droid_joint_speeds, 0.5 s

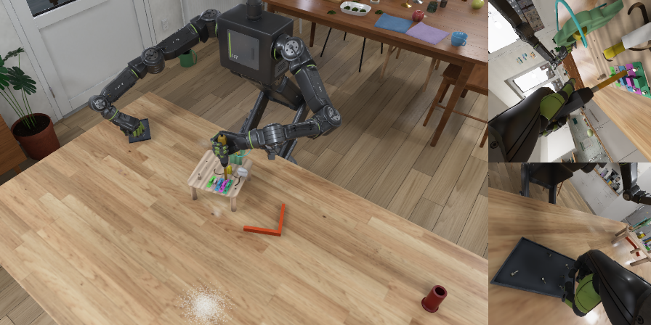R joints 78 18 -112 13 -41 100 45, 546 -272 775, 0 0 -100, -61 79 0, 1, tips 18 35 107, 18 59 108, 6 43 74, -10 40 66, -22 39 59. L joints 47 52 -28 87 109 -52 -129, 622 261 1002, 92 -24 -30, 27 96 8, 0, tips 65 -96 79, 21 -32 75, 5 -29 62, -11 -28 57, -27 -37 67. Torso joints 357. Base. Camera 1253 895 1890, -55 -43 -71, -60 80 -2

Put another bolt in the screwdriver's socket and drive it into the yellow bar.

[0.00, 0.00, 0.00, 0.00, 0.00, 0.00, 0.00, 0.99, 0.000, 0.000, 0.000, 0.000, 0.000, 0.000, 0.000, 0.000, 0.000, 0.000, 0.000, 0.000, 0.000, 0.000, 0.000, -0.30, 0.00, 0.33, -0.02, 0.35, 0.04, -0.31, 1.00, 0.000, 0.000, 0.000, 0.000, 0.000, 0.000, 0.000, 0.000, 0.000, 0.000, 0.000, 0.000, 0.000, 0.000, 0.000, 0.000, 0.000, 0.000, 0.000]
